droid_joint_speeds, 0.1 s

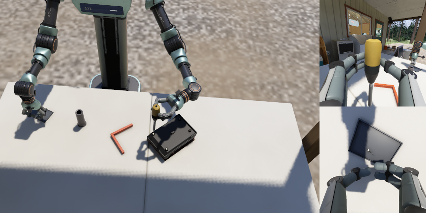R joints 38 8 57 5 -95 -100, 609 -308 797, 0 -1 -100, -10 99 -1, 6, tips 0 -12 129, 12 11 131, -12 10 131. L joints 30 31 56 120 -67 -2, 686 327 1029, 64 -77 6, -77 -64 1, 30, tips 0 23 144, 12 -24 146, -12 -24 146. Torso joints 718. Base. Camera 1479 285 2164, -59 4 -81, -3 100 7

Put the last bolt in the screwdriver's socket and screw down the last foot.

[-0.24, -0.01, 0.26, -0.07, 0.03, -0.29, 0.95, 0.000, 0.000, 0.000, 0.000, 0.000, 0.000, 0.000, 0.000, 0.000, 0.01, 0.00, -0.01, 0.00, 0.00, 0.00, 0.88, 0.000, 0.000, 0.000, 0.000, 0.000, 0.000, 0.000, 0.000, 0.000, 0.000, 0.000, 0.000, 0.00]
